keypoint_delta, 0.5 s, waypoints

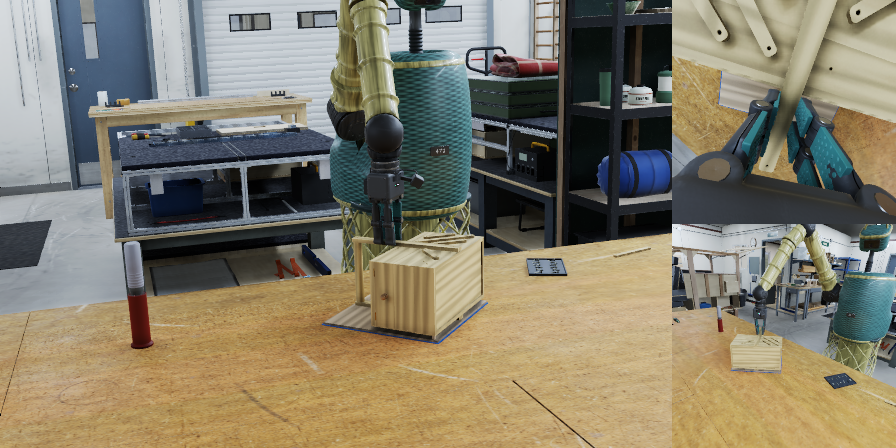R 97 445 1795, 1 100 2, -51 2 -86, 20. Base. Camera 626, -1 22 97, 100 5 0

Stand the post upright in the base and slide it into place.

R501501503488501479509500513
